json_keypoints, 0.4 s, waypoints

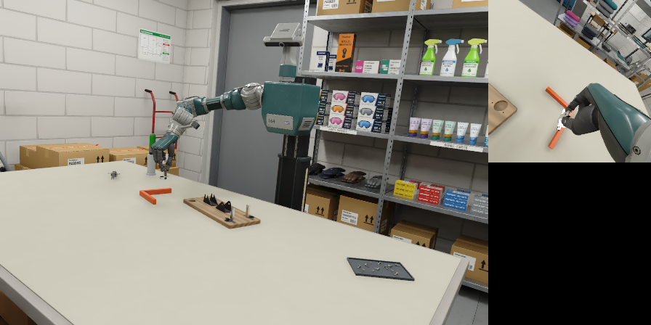R 512 -234 114, 0 10 -99, 100 -5 0, 0, tips 15 35 125, 16 57 126, 6 44 65, -10 42 57, -21 41 52. Base. Camera 1478 867 420, -79 -59 -18, -61 79 9
{"arm": {"points": [511.8, -246.3, 233.4, 502.0, -233.8, 114.0, 522.3, -234.9, 114.0], "thumb": [15.0, 35.4, 124.6], "index": [15.8, 57.4, 125.9], "middle": [6.4, 44.2, 64.9], "ring": [-9.8, 42.1, 57.1], "little": [-21.5, 41.2, 52.4]}, "base": [0.0, 0.0, 0.000]}

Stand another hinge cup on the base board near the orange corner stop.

{"arm": {"points": [512.8, -204.9, 232.8, 496.0, -194.8, 114.0, 514.6, -187.5, 113.7], "thumb": [15.8, 43.2, 122.5], "index": [16.8, 49.4, 123.8], "middle": [6.3, 44.1, 64.6], "ring": [-9.9, 42.3, 56.8], "little": [-21.2, 41.2, 52.4]}, "base": [0.1, -0.5, 0.000]}
